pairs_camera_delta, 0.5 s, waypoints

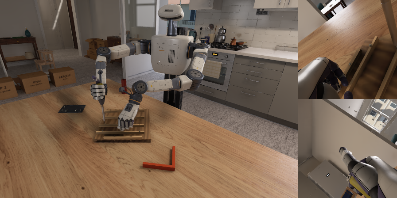R -194 -51 816, 78 5 -62, -62 9 -78, 0, tips 68 94 79, 22 47 87, 5 43 83, -11 41 80, -29 46 76. L -117 153 885, -2 90 43, 50 -36 78, 3, tips 17 -34 107, 18 -60 108, 7 -43 74, -10 -40 66, -22 -39 59. Base. Camera 564, 1 -90 -43

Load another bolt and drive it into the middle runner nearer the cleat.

R: position x=+0 y=-6 z=-3 rotation rx=+0.1 ry=+0.0 rz=+0.0 thumb thumb_x=-3 thumb_y=+1 thumb_z=+1 index index_x=+0 index_y=-1 index_z=-4 middle middle_x=+0 middle_y=+0 middle_z=-6 ring ring_x=+0 ring_y=+1 ring_z=-5 little little_x=+0 little_y=-1 little_z=-2 | L: position x=+0 y=+0 z=+0 grip=+1 thumb thumb_x=+0 thumb_y=+0 thumb_z=+0 index index_x=+0 index_y=+0 index_z=+0 middle middle_x=+0 middle_y=+0 middle_z=+0 ring ring_x=+0 ring_y=+0 ring_z=+0 little little_x=+0 little_y=+0 little_z=+0
